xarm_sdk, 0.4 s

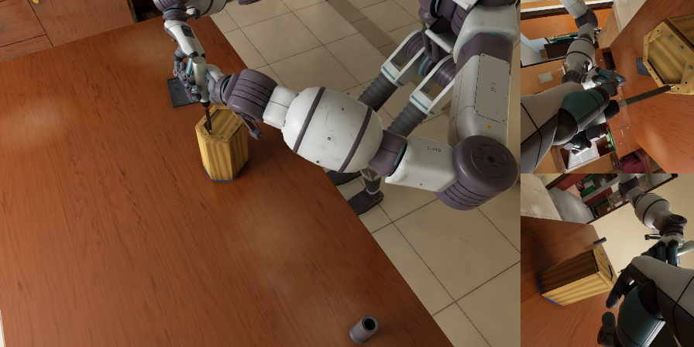R 767 -136 221, 46 31 -83, -24 94 23, 0, tips 24 43 133, 27 73 135, 9 54 92. L 832 39 351, 79 -44 -41, 52 85 8, 0, tips 84 -118 98, 31 -44 90, 7 -40 74. Base. Camera 962 710 1008, -26 -49 -83, -89 46 1
right.set_servo_cartesian([766.8, -136.0, 220.6, 164.6, 30.8, -174.0])
right.set_gripper_position(0)
right.move_thumb(24.3, 43.4, 133.2)
right.move_index(26.8, 73.4, 134.8)
right.move_middle(9.0, 54.3, 92.5)
left.set_servo_cartesian([831.7, 38.8, 351.4, 168.8, 65.0, 138.5])
left.set_gripper_position(0)
left.move_thumb(83.5, -118.0, 97.5)
left.move_index(30.9, -44.3, 89.6)
left.move_middle(7.3, -40.0, 74.1)
base.move(0.0, 0.0, 0.0)

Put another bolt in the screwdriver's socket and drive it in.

right.set_servo_cartesian([760.1, -124.2, 208.9, 169.3, 19.2, -184.6])
right.move_thumb(24.5, 43.5, 133.2)
right.move_index(26.7, 73.7, 134.8)
right.move_middle(8.9, 54.4, 92.7)
left.set_servo_cartesian([831.1, 42.4, 339.8, 168.9, 64.5, 138.6])
left.move_thumb(82.7, -118.0, 98.3)
left.move_index(31.1, -44.4, 83.9)
left.move_middle(7.3, -45.2, 69.7)
base.move(-0.1, 0.1, 0.0)
